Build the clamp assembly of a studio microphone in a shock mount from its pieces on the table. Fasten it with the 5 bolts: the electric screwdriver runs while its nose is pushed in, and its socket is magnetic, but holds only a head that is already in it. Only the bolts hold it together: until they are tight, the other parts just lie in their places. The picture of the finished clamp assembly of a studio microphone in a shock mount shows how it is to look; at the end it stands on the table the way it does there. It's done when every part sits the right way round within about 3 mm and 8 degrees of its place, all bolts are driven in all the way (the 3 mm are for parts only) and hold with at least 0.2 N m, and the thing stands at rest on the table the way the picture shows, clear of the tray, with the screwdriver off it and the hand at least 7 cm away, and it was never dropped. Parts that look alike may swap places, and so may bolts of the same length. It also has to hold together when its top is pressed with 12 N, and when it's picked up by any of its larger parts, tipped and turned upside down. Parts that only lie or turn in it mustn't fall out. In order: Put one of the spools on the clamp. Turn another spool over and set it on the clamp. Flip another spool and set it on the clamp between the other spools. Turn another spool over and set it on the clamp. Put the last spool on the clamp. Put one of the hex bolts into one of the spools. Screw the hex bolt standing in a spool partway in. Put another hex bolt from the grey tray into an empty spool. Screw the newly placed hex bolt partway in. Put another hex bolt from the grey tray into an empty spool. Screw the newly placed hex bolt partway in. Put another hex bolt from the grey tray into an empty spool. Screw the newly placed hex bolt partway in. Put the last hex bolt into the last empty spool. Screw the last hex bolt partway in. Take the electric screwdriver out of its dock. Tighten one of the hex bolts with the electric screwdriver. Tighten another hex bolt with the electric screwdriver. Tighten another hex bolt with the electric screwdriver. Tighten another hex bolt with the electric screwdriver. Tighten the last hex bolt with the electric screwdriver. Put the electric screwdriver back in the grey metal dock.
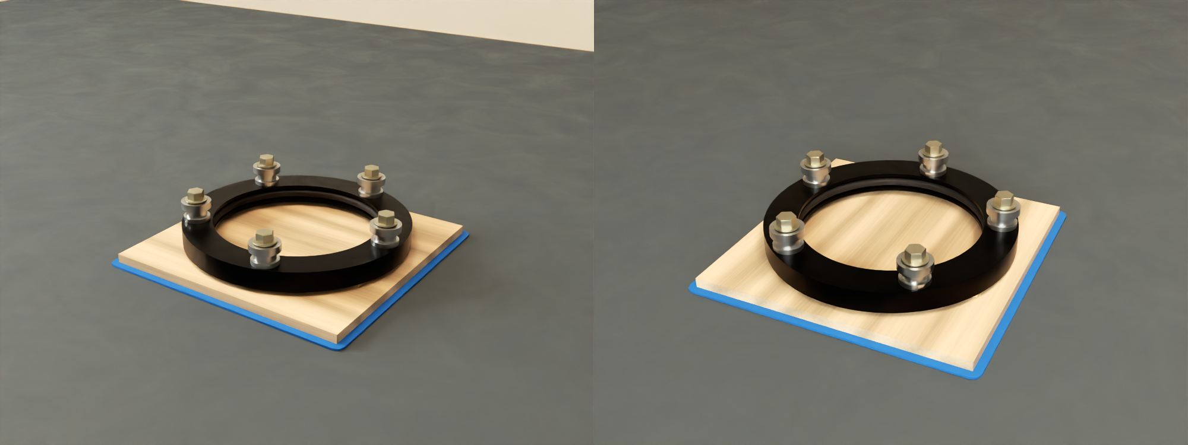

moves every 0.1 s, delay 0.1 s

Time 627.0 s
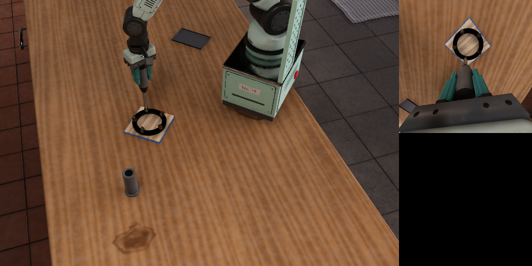C549 R451754530500600500420500440034e501631533

R500503500
R500504500
hold
hold
hold
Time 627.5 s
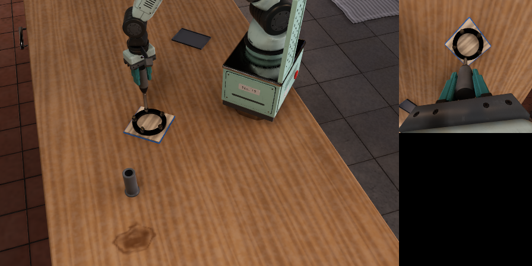C549 R451754530500600500420500440034e501631533

R500504500
hold
hold
hold
R500503500
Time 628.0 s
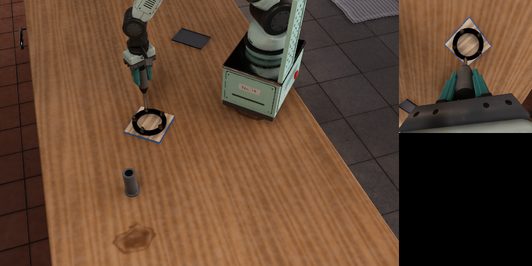C549 R451755530500600500420500440034e501632533

hold
R500504500
hold
hold
hold
